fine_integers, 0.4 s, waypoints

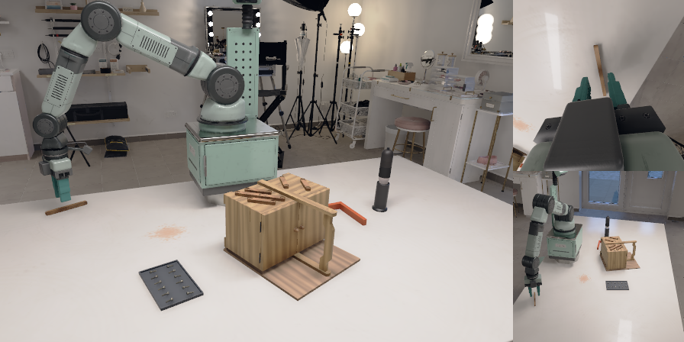R -55 -522 53, 0 0 -100, -93 -38 0, 34. Camera 1160 -375 549, -87 35 -35, 37 93 2
-5479,-52250,5331,26087,-17493,90,3407

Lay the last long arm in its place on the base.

-6943,-52014,2011,26073,-17483,99,3407
